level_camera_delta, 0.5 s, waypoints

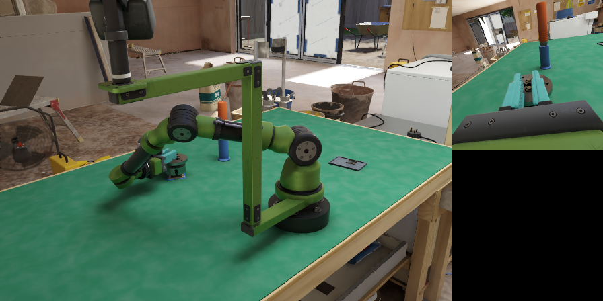R -204 507 1270, 54 3 84, 84 -2 -54, 19. Camera 596, -1 37 93, 100 3 0

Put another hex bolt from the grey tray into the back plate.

R500494500500500500543
